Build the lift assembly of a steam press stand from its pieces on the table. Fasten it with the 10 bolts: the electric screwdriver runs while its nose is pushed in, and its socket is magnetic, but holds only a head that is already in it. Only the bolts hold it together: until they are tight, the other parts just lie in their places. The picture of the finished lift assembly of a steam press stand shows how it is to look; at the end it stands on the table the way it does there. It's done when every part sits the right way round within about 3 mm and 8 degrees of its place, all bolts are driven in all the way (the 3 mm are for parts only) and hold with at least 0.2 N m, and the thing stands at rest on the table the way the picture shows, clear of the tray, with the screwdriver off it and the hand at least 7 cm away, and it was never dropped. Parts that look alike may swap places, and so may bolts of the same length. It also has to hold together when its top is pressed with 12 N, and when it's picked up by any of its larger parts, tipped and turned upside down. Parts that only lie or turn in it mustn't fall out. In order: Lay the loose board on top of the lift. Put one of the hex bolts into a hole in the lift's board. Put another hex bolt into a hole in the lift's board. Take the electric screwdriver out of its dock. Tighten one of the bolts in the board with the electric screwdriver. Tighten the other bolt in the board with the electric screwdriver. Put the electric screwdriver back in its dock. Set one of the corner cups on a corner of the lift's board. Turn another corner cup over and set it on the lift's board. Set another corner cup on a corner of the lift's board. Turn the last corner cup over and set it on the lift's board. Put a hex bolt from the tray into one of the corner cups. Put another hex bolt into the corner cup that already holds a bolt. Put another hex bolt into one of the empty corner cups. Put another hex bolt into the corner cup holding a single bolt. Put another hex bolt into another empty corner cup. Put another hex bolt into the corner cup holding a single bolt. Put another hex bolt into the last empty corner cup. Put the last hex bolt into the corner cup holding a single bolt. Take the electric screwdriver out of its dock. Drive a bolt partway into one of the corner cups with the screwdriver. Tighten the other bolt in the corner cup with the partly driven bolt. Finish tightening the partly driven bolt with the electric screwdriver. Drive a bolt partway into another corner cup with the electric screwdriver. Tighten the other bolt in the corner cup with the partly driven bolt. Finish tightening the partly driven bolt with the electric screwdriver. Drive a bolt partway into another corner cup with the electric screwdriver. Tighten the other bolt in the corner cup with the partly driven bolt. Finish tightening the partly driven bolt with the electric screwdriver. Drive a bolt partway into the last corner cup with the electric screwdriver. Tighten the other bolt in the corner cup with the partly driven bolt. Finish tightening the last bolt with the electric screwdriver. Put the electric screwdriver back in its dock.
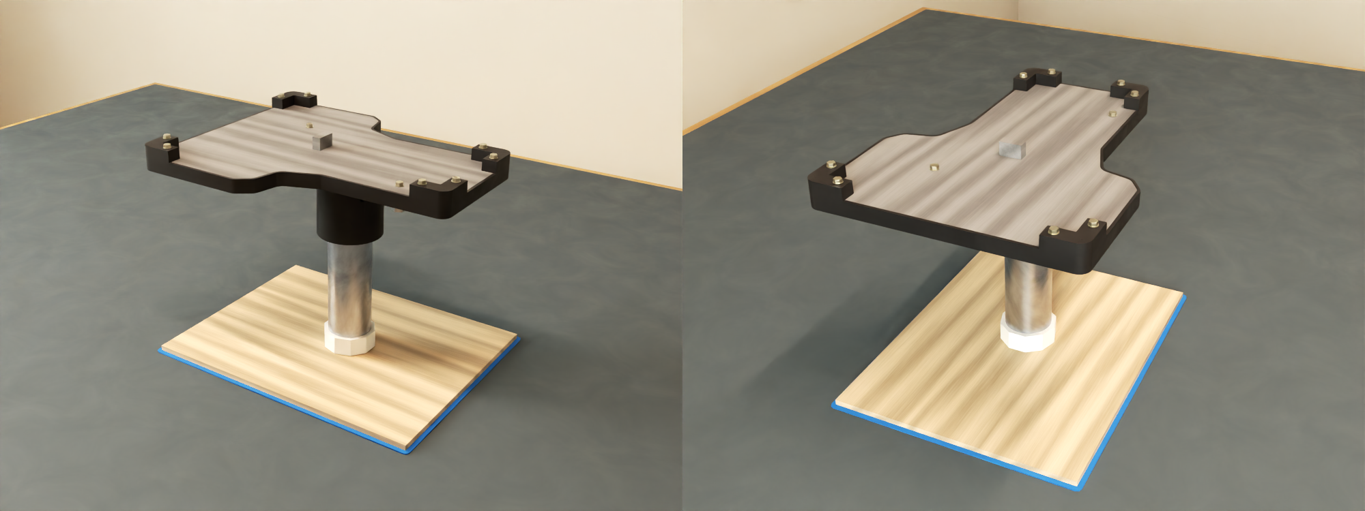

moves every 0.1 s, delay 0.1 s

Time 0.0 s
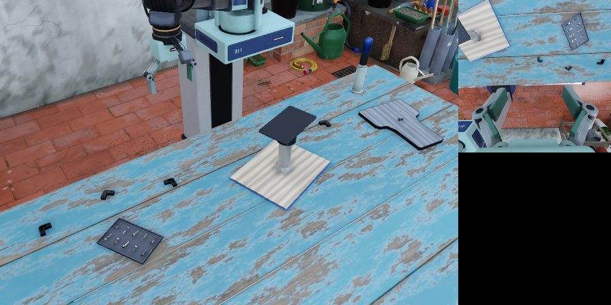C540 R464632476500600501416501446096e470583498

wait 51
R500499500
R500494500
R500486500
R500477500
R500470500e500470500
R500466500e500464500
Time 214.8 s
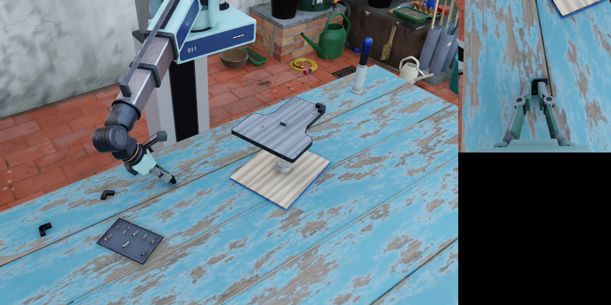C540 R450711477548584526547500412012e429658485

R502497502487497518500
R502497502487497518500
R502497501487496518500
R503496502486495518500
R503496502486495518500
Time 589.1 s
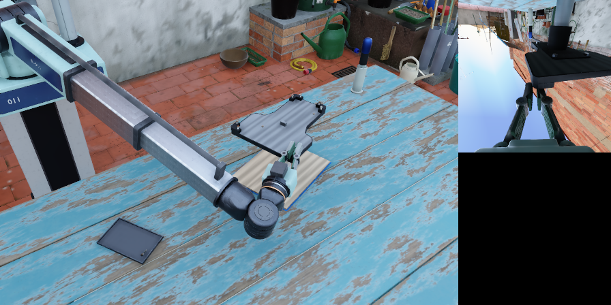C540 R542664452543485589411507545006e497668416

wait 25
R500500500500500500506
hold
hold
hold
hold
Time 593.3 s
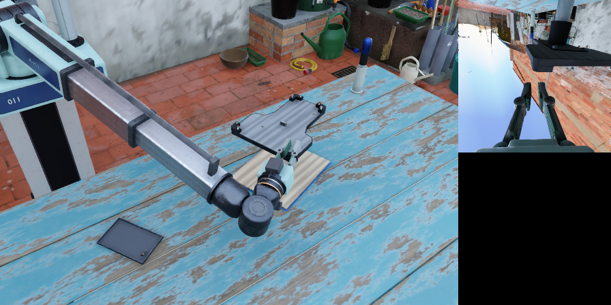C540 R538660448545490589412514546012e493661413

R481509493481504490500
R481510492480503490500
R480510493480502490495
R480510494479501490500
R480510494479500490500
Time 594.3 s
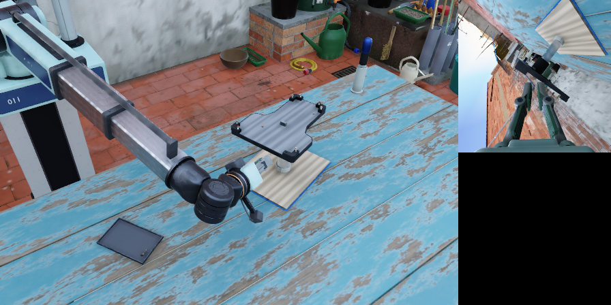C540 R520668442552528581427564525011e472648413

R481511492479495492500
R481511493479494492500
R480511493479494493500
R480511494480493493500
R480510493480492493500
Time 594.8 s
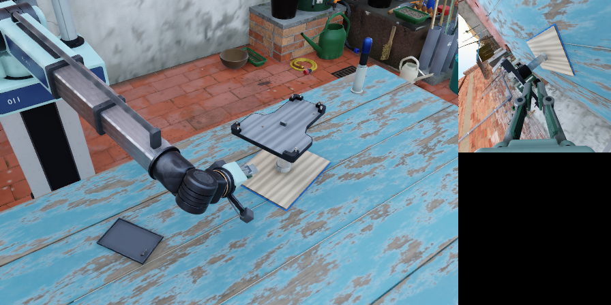C540 R511673439551546572436577495010e464643415

R480510493480491494500
R480510493480491494500
R480510494480490495500
R480510495480489495500
R481509494481489495500
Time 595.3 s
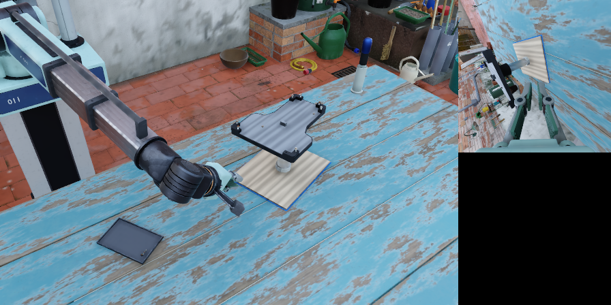C540 R502678436547563562447576463010e457639419

R481510494481488496500
R481511493481488497500
R481511494482487497500
R481510494482486498500
R480510493483486498500
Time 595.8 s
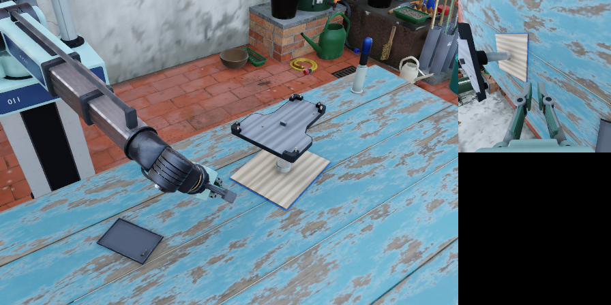C540 R493683433541577549462564433010e451637423

R480509493483485499500
R480510493483485499500
R480510494483484500500
R480510494484484500500
R481509494484483501500
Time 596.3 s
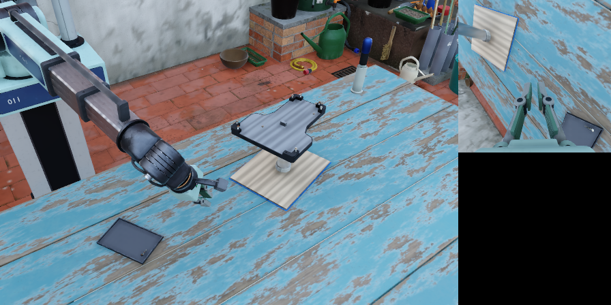C540 R483687430533587536483543411010e447635428

R482509494485483501500
R483509494485483502500
R482509493486483503500
R482509492486482503500
R481509492487482504500
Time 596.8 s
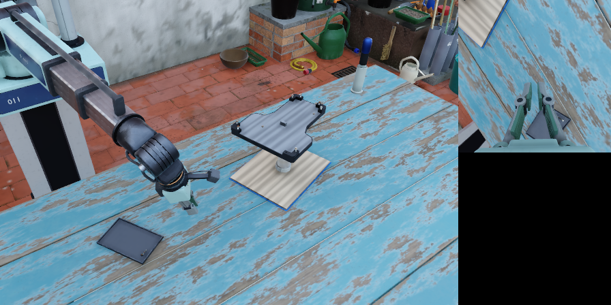C540 R474692427523595522508520402010e444635433

R481508493487481504500
R481508494488481505500
R481509495488481505500
R482510495489481505500
R482510494489481506500
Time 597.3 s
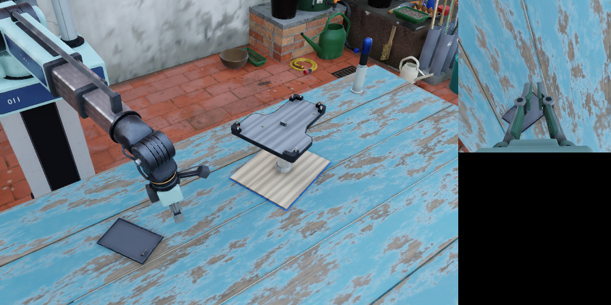C540 R465696424512599508536503407010e441637437

R482509494490481507500
R482509493490481507500
R482508494491481508500
R482508494491481508500
R483508494492481509500
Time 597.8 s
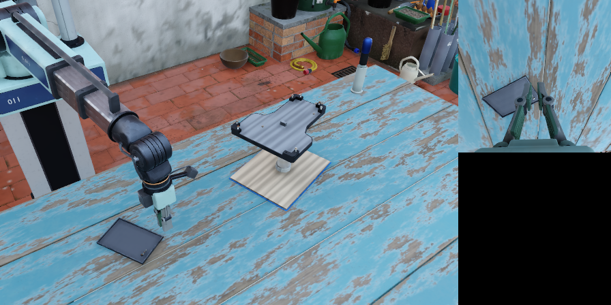C540 R457700421502600494563494423010e438640442

R483508493492480509500
R483508493493481509500
R484508493494482509500
R487506494495485508500
R491505495496489506500
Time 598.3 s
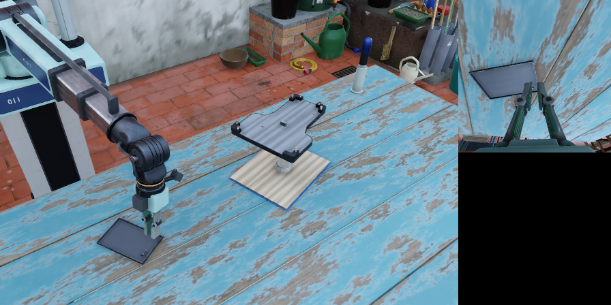C540 R449704418492598481584497446010e436644446

R493503497498493504500
hold
hold
R499500500
hold
hold
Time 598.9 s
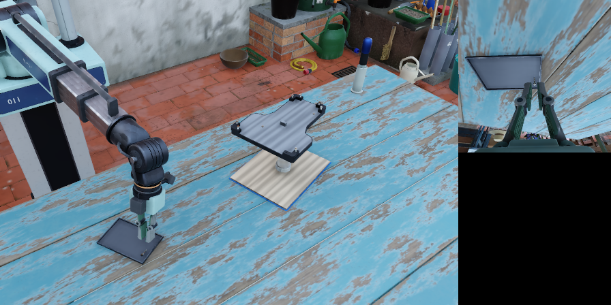C540 R446705416488597477590500456010e435646447

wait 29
R499501499
R499502498
R497504495
R495507491
R492510486499501501500
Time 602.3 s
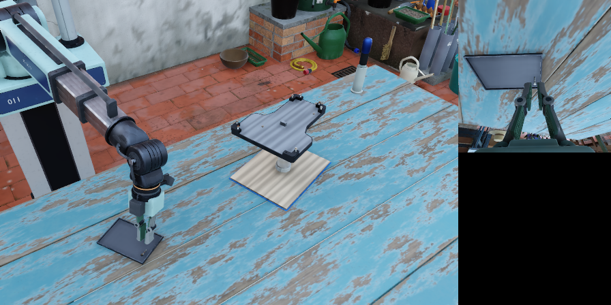C540 R445706415488597477590500455011e435646446

R491513483
R492514484500501500500
R495513487
R497511493
R499508497
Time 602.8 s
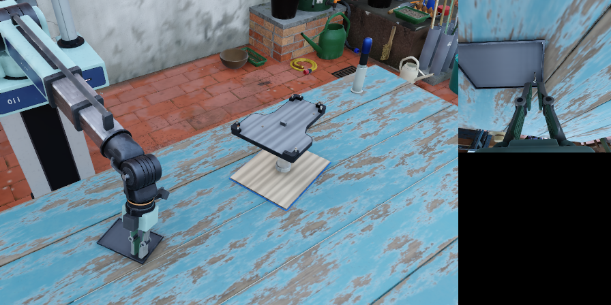C540 R442712409488597477589501454010e432651440

R499505499
hold
R500501500500501500500
R500500501500503500500
R499500501500507500500
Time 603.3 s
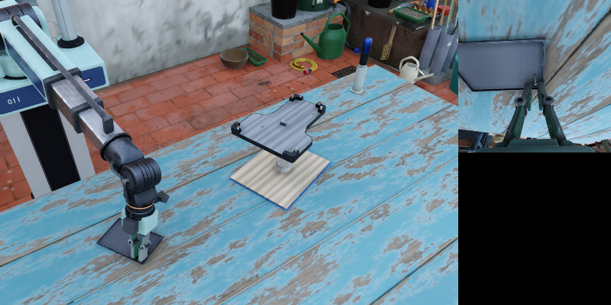C540 R442714408487597477589501454010e432653439

R498499502500511500500
R497499502500514500500
R496500503500515500500
R496500502500512500500
R497500502500508500500
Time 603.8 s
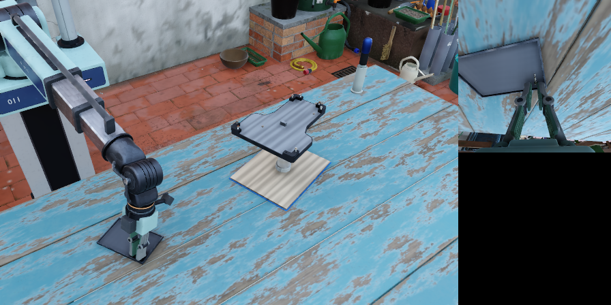C540 R440714409483597480579501438010e433653439

R499500501
R500501500
R500503500
R500504500
R501503500
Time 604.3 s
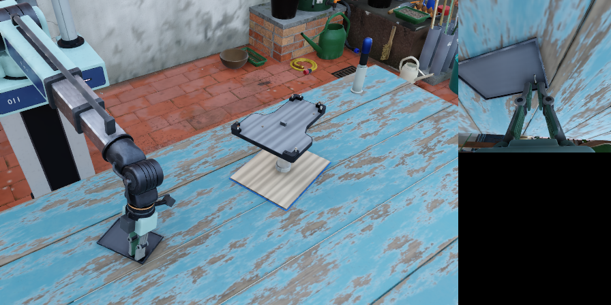C540 R440714410482597481575501434011e433653439

R501502500
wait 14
R501502500500500500495
R501502500500500500495
R501502500500500500495
R500502500500500500493
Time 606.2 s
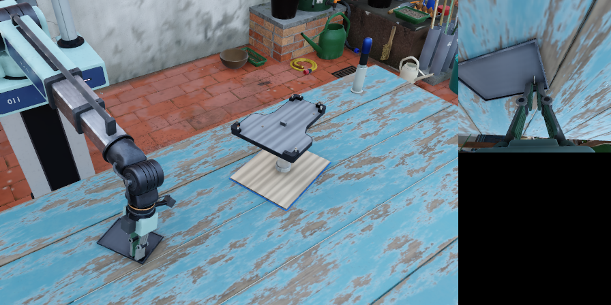C540 R440715410482597481575501434006e434654439

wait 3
R500501500
R500499500
R500494501
R500487503
R501482506
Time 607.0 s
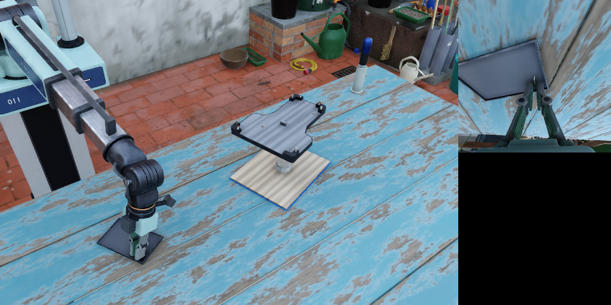C540 R440714410482597481575501434006e433653439

R502481507
R502485506
R501491504
R500496502
hold
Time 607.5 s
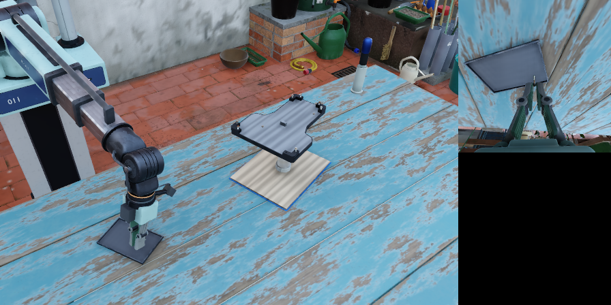C540 R441707412482597481575501434006e434647441

hold
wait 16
R501500500500501500500
R502499501500503498500
R504498501501505496500
R506497502502509494500
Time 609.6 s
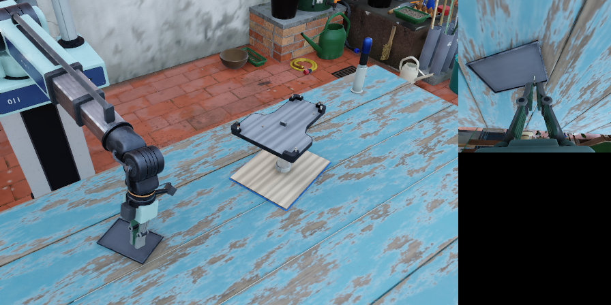C540 R441706413483597481574500433006e434647441

R509496504503512491500
R511495505504515489500
R512494506504517488500
R513494506505518488500
R513493506505518489500
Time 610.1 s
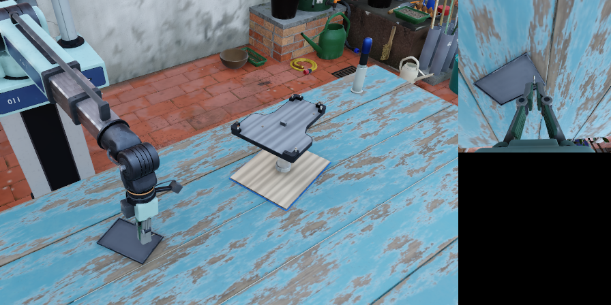C540 R446704415495599488557493418006e432644440

R512493505506518489500
R513493505507519489500
R513494505507519489500
R513494506508518490500
R513493506508518490500
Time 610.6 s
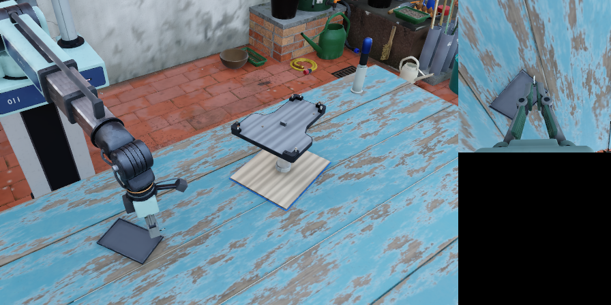C540 R452701418510599497529495405006e430641438

R513493506509518490500
R512493505509518490500
R512494505509518491500
R512494505510518491500
R512494506511517491500
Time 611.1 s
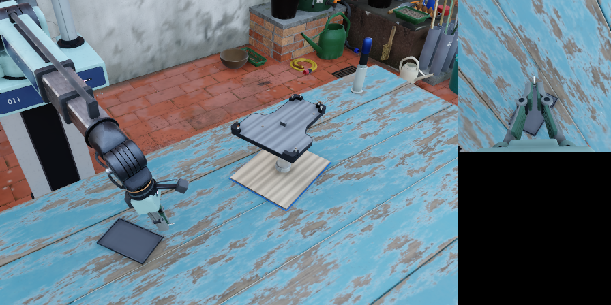C540 R458698420526596506501506400006e427640436

R512493506512517492500
R511493505512517492500
R512493505512517492500
R513493505512517493500
R513492505513517493500
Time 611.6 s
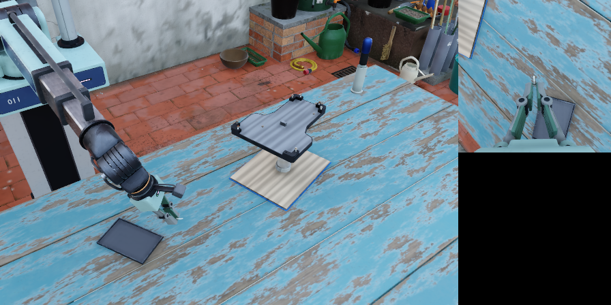C540 R464695423541590514476526406006e425640434

R512492505514516493500
R512492505514516493500
R513492506515516494500
R513493506515515494500
R513493506515515494500
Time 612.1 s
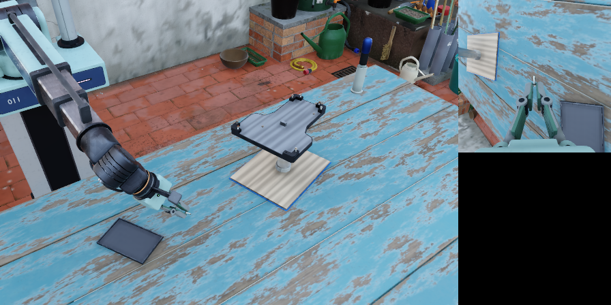C540 R470691425554582521457548424006e423641433

R512494506516515494500
R512494506516515495500
R512494506517514495500
R512493506517513495500
R512493506517513496500
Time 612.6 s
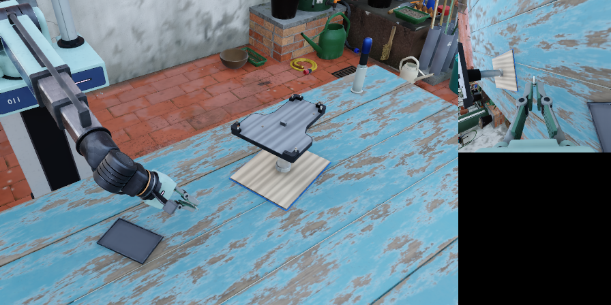C540 R476688428566570526447568450006e423644433

R511493505517513496500
R511493505518512496500
R511493505519512496500
R511493504519512496500
R512493504519511496500
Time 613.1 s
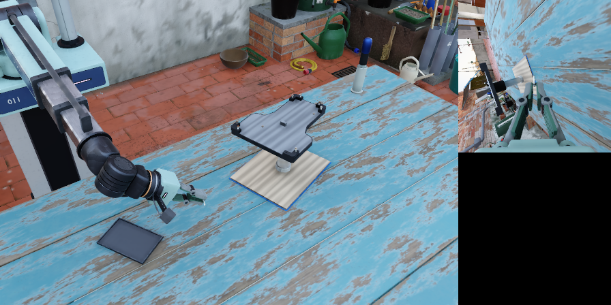C540 R481685430576558530445581483006e422647432

R512493504519511496500
R512493505519510497500
R513493506520510497500
R514493506520509497500
R517492507520508497500
